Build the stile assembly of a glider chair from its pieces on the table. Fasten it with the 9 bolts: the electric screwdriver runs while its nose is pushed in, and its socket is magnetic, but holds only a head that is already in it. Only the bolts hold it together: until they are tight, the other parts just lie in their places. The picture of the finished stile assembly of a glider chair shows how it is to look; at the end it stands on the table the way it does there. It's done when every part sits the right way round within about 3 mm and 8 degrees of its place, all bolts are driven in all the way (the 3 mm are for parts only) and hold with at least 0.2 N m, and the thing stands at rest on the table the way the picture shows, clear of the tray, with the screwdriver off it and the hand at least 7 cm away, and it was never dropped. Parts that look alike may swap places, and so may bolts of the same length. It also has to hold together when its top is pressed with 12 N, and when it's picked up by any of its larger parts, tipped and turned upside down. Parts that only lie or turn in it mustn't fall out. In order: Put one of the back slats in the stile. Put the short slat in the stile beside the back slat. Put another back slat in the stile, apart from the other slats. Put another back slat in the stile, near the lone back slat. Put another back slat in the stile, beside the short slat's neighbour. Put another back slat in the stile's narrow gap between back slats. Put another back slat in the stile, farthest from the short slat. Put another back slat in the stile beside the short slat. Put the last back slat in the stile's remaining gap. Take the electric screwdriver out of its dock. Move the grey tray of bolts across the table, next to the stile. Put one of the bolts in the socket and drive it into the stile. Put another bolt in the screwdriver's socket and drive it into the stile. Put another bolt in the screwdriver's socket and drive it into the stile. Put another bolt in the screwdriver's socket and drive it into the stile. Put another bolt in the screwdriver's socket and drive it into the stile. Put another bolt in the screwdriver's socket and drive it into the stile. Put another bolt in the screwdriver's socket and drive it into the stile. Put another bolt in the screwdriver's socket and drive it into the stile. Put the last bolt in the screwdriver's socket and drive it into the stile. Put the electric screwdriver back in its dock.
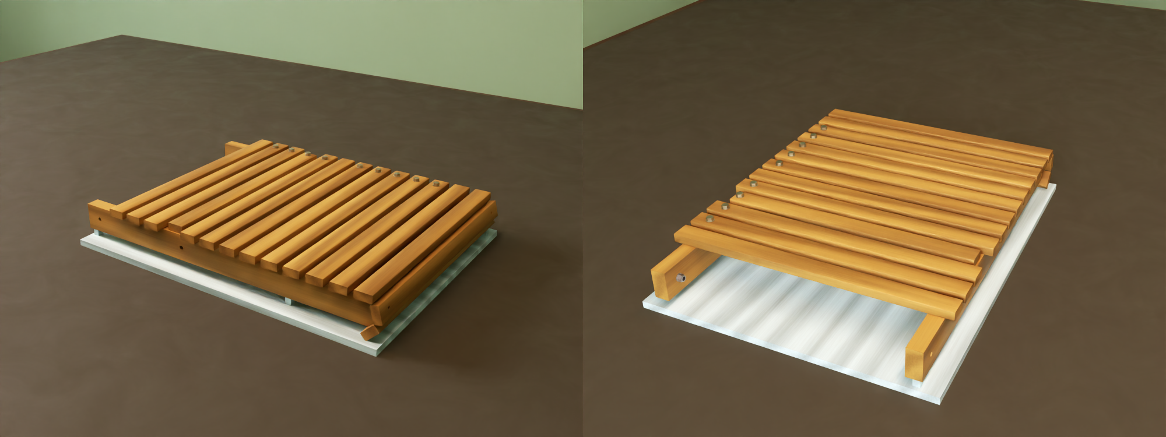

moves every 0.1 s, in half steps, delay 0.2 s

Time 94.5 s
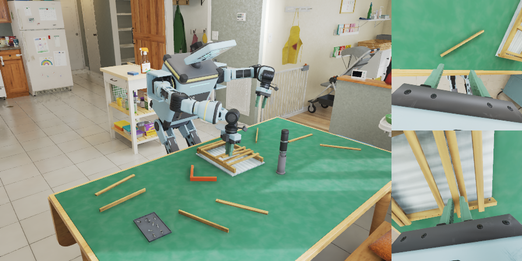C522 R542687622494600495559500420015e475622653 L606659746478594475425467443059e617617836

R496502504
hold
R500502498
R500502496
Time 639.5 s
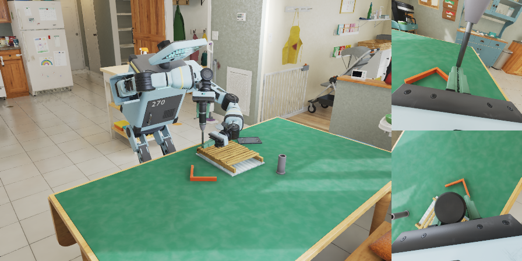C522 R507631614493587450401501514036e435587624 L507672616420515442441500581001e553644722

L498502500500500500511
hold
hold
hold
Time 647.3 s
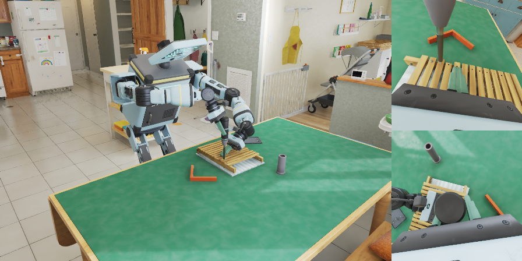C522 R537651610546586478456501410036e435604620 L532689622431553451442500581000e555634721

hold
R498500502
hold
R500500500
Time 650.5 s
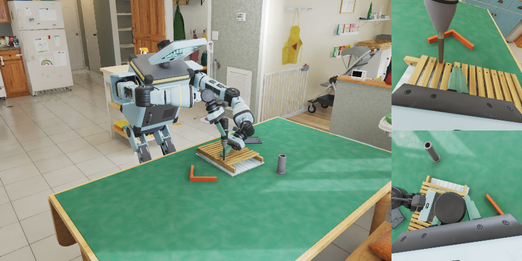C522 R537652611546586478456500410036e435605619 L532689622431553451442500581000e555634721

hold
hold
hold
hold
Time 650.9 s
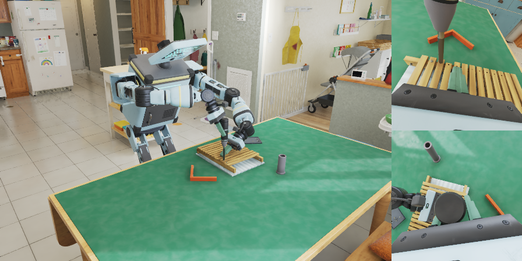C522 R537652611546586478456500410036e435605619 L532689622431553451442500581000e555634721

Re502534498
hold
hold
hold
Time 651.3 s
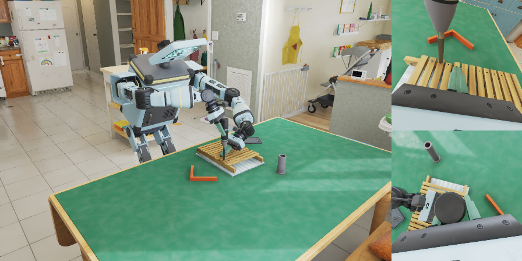C522 R537652611546586478456500410036e435607619 L532689622431553451442500581000e555634721

hold
hold
hold
hold
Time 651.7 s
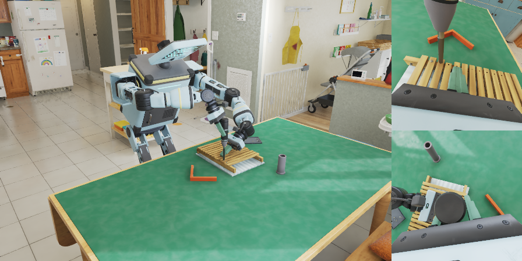C522 R537652611546586478456500410036e435609619 L532689622431553451442500581000e555634721

hold
hold
hold
hold
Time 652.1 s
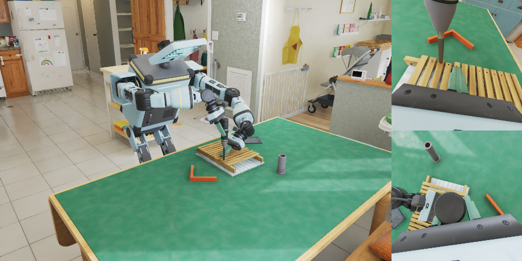C522 R537652611546586478456500410036e435609619 L532689622431553451442500581000e555634721

hold
hold
R500506498
R500510498
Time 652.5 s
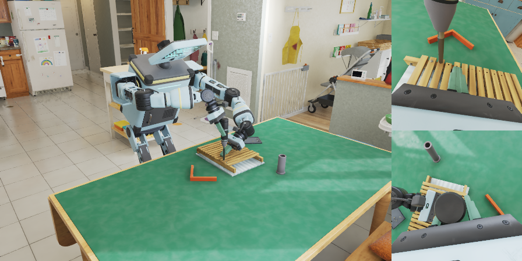C522 R537652611546586478456500410036e435609619 L532689622431553451442500581000e555634721

R500512498
R500512500
R500512500
R500514498
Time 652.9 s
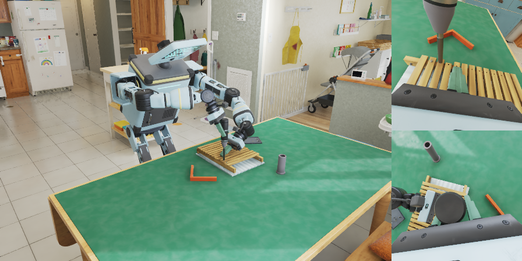C522 R537653611546586478456501410036e435609619 L532689623431553451442500581000e555634721

hold
R500514500
R500516500
hold
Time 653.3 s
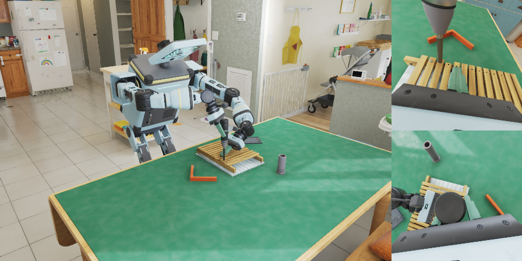C522 R537653611546586478456500410036e435610619 L532689623431553451442500581000e555634721

hold
hold
R502518500
hold
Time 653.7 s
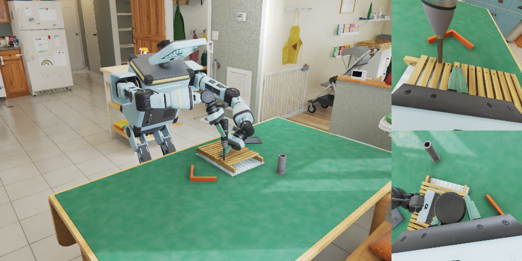C522 R537653611546586478456500410036e435610619 L532689623431553451442500581000e555634721

hold
R500516498
hold
hold
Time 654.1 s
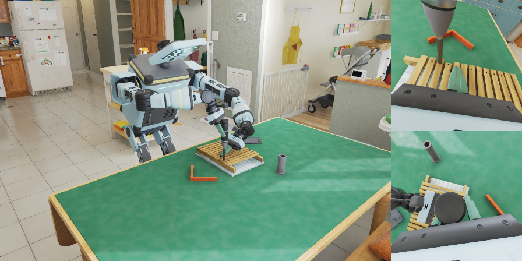C522 R537653611546586478456500410036e435610619 L532689623431553451442500581000e555634721

R500518500
hold
hold
hold
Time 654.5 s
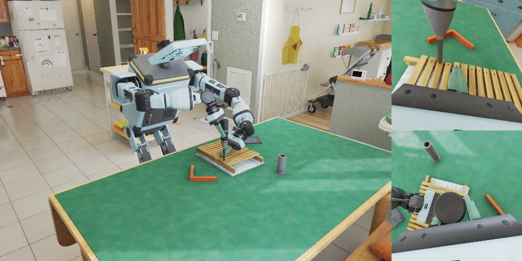C522 R537653611546586478456500410036e435610619 L532689623431553451442500581000e555634721

hold
hold
hold
R502518498
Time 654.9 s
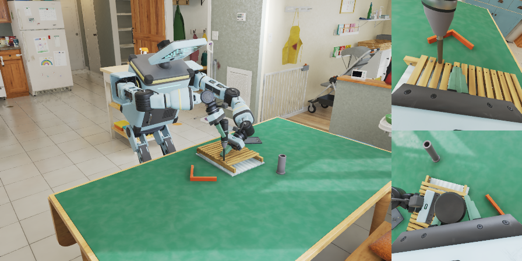C522 R537654611546586478456500410036e435610619 L532689623431553451442500581000e555634721

hold
hold
R500518500
hold
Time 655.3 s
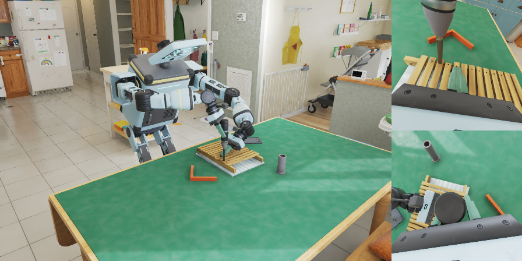C522 R537654611546586478456500410036e435610619 L532689623431553451442500581000e555634721

hold
hold
hold
hold
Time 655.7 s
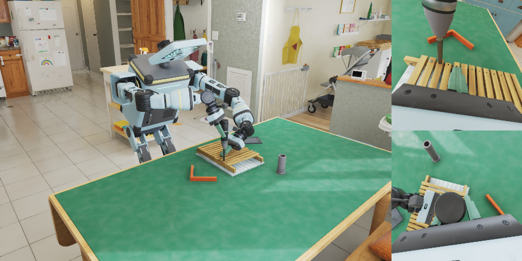C522 R537654611546586478456500410036e435610619 L532689623431553451442500581000e555634721

hold
hold
R500518500
hold
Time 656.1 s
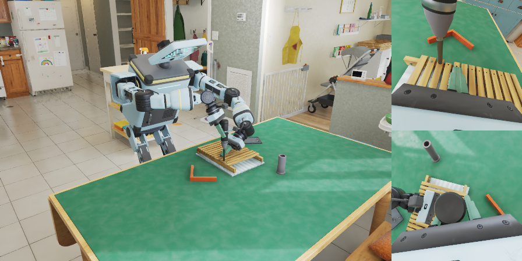C522 R537654611546586478456500410036e435610619 L532689623431553451442500581000e555634721

hold
hold
hold
R502518498
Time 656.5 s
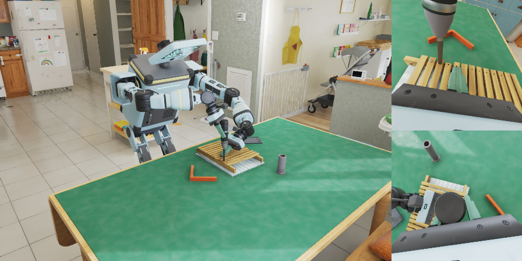C522 R537654611546586478456500410036e435610619 L532689623431553451442500581000e555634721

hold
R500518500
hold
hold
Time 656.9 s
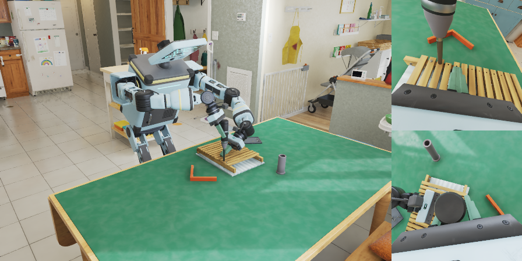C522 R537654611546586478457500410036e435610619 L532689623431553451442500581000e555634721

hold
hold
Re502518502
hold
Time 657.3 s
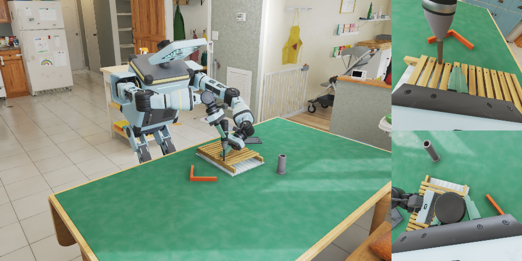C522 R537654611546586478456500410036e435610619 L532689623431553451442500581000e555634721

hold
hold
hold
hold
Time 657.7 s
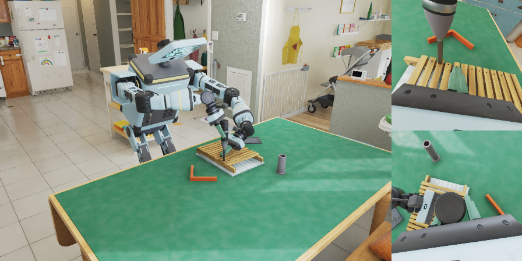C522 R537654611546586478456500410036e435612619 L532689623431553451442500581000e555634721

hold
hold
hold
hold
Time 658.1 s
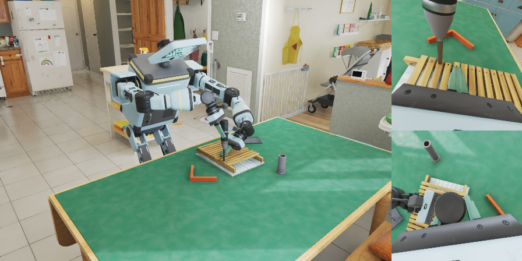C522 R537654611546586478456500410036e435612619 L532689623431553451442500581000e555634721

hold
hold
hold
hold
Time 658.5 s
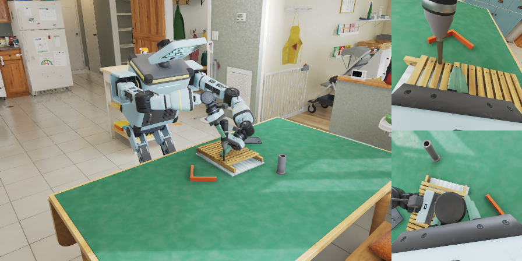C522 R537654611546586478456500410036e435612619 L532689623431553451442500581000e555634721

hold
hold
hold
hold
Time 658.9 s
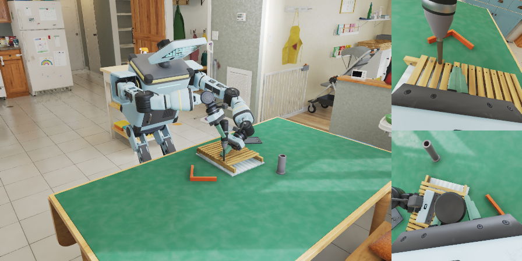C522 R537654611546586478456500410036e435612619 L532689623431553451442500581000e555634721

hold
hold
hold
hold
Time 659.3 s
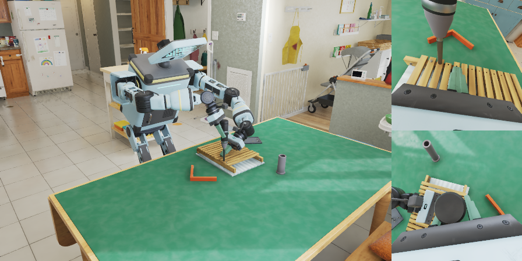C522 R537654611546586478456500410036e435612619 L532689623431553451442500581000e555634721

hold
hold
hold
hold
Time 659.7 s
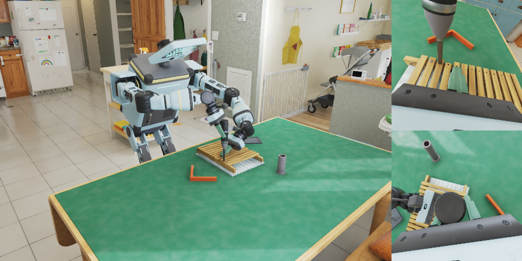C522 R537654611546586478456500410036e435612619 L532689623431553451442500581000e555634721

hold
hold
hold
hold
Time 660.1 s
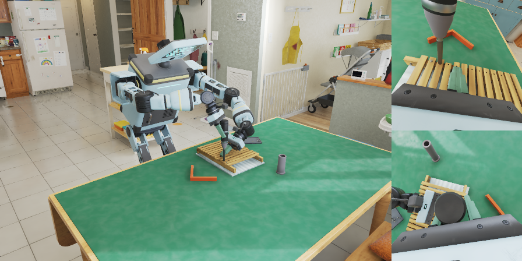C522 R537654611546586478456500410036e435612619 L532689623431553451442500581000e555634721

hold
hold
hold
hold
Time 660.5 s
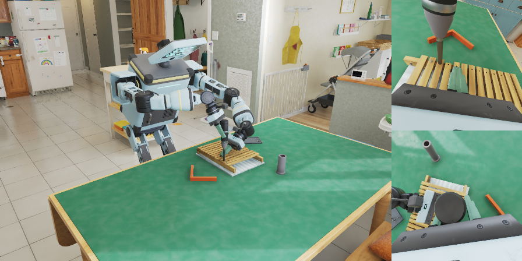C522 R537654611546586478456500410036e435612619 L532689623431553451442500581000e555634721

hold
hold
hold
R500516498
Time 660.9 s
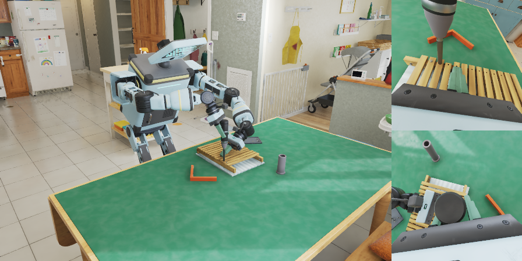C522 R537654611546586478456500410036e435612619 L532689623431553451442500581000e555634721

R500512498
R500506500
R500498500
R500486500
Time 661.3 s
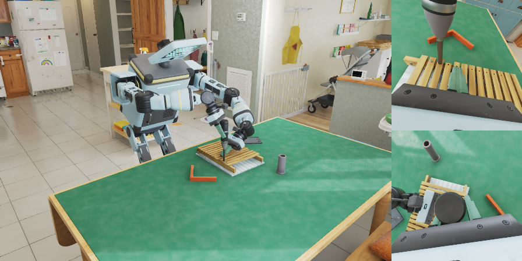C522 R537654611546586478456500410036e435611619 L532689622431553451442500581000e555634721

R500476500
R500454500
R498438502 L500498502
R498442502 L504490506
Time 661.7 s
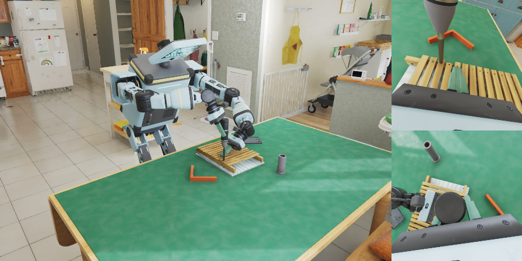C522 R537651610545587479456501410036e435610619 L533689622431553451442500581000e555634721

R498450500 L511478509500500498514
R500464500 L521464514502498498506
R500478500 L526452522504498498513
R500490502 L535448537508498495500e539444537
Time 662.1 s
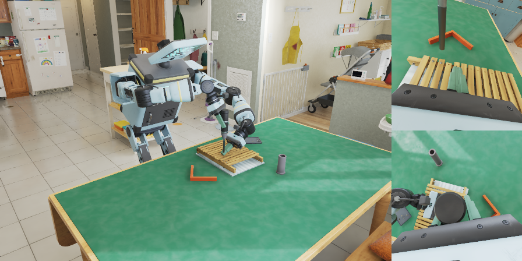C522 R536639610545586479456501410036e435604620 L534685624432554451441500581006e556632722

L542450551515496489520
L549452568521492485500
L553454576525490484517
L554464582529490482500
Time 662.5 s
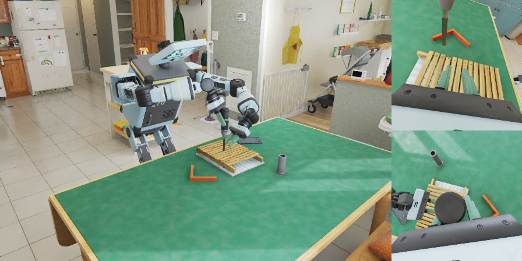C522 R537638610545587479456501410036e436604620 L542675633436561453439497579030e564622730

L556470582530490480506
L560480585528488480500e512434551
L562492587528488478500
L566504589528486476500
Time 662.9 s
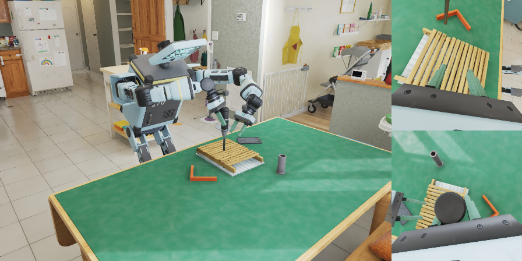C522 R537638610545586479456501410036e436604620 L556667653451579464430489571049e571602746

L566516589530486476500
L564526587528486478500e507488543
L562534583526486478500e509506543
R500498500 L558546578522486478500e509516541
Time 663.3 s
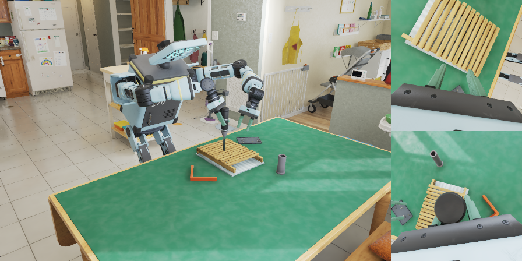C522 R536638611545587479456501410036e436603620 L569669672469592477421489560049e572595756

L555558576522486478500e509528537
L553556574520486477500e507532535
Re500498500 L551558570518486477500e506530531
L544560561518488479500
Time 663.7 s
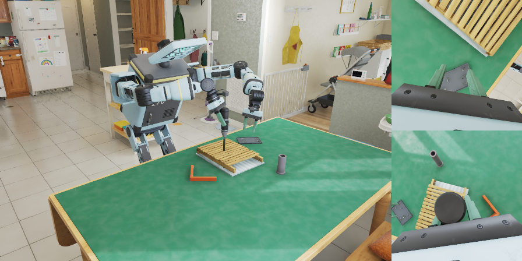C522 R537638610545586478456501410036e436603620 L580679686484598488414493551049e573599763

L539556547513490483500e503522510
Re500506498 L523564536511494489500
L517546519504496494500e502528504
L508526507500498496500
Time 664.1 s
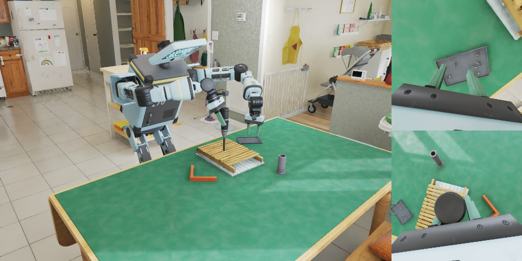C522 R536639611545587479456501410036e436604620 L589692699498600499410499543049e574605768

L499524508
hold
hold
hold
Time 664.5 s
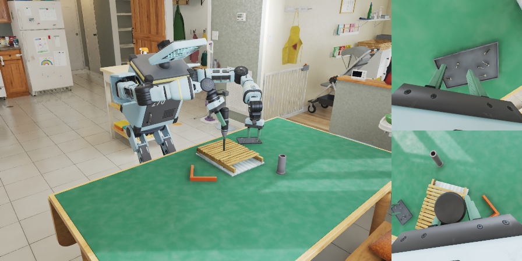C522 R537638610545586479456501410036e435603620 L590698701501600500409500542049e575609768

L500500500
hold
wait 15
L500500500500504500460
L502500500500512500500
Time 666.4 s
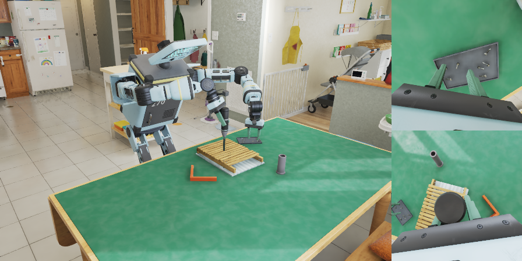C522 R537638610545586479456501410036e435603620 L590698700501600500409501542049e575609768

L502502500500512502500
L500504502500506502500
L498504502500502500500
L500504500
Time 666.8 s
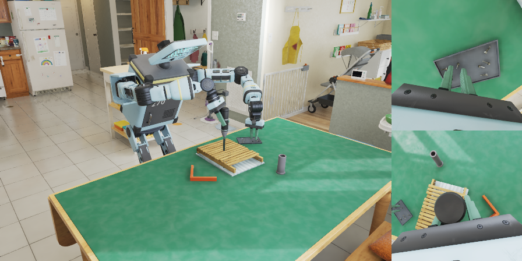C522 R537638610545586479456501410036e435603620 L591698700500600500412500548009e575609768

L500504500
L500504500
L500504500
L500504500
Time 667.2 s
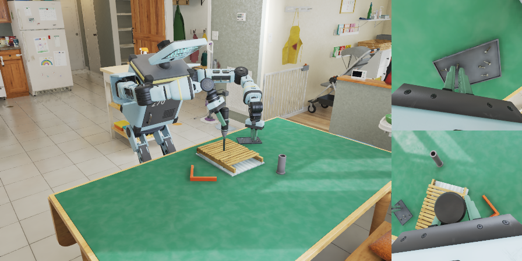C522 R537638610545586479456501410036e435603620 L590699701500600500412500548009e575610767

L500504500
L500504500
L498506500
hold
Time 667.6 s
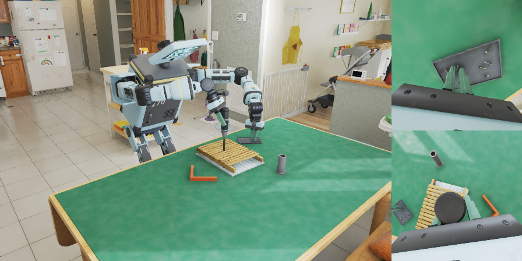C522 R537638610545586479456501410036e435603620 L590700700500600500412500548009e575610767

L500504500
L502504500
L500504500
L500504502
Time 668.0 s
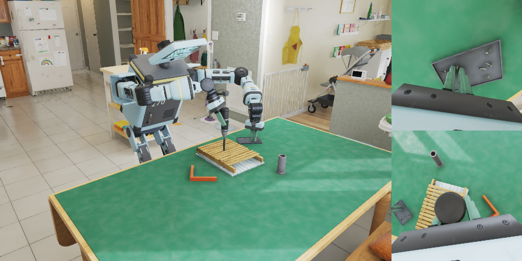C522 R537638610545586479456501410036e436603620 L590701700500600500412500548009e575611767

L500500500
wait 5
L500500502500500500491
hold
hold
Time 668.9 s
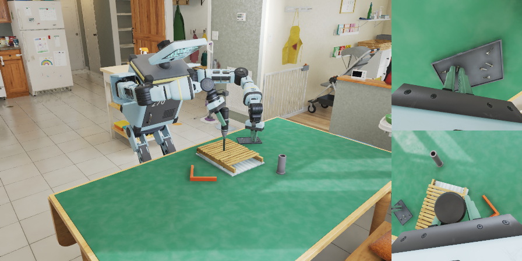C522 R537638610545586479456501410036e435603620 L590701700500600500412500548007e575611767

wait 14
L500496500
L500490500
L498480500
L496468500
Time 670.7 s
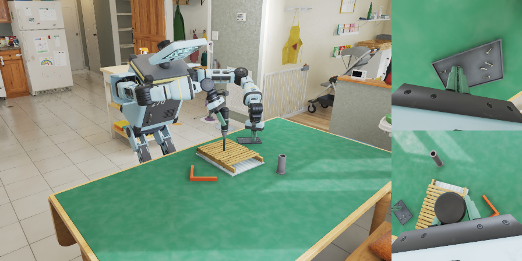C522 R537638610545586479456501410036e435603620 L591701701500600500412500548001e575610767

L490458493498502504500
L481450481493504508500
L466450467491504513500
L451450452487506517500
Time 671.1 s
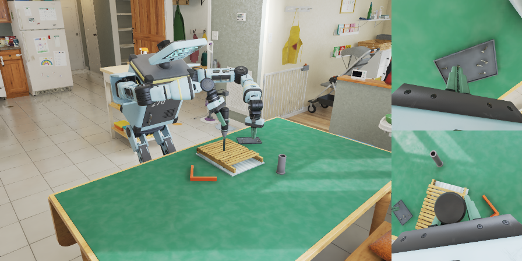C522 R537638610545586479456501410036e435603620 L589694699498600499413499549001e575608769

R496496502 L440450441484510521500
R492492503 L436450437482510525500e499492482
R488488503 L435450435480508525500
R486486503 L435446435478508524500
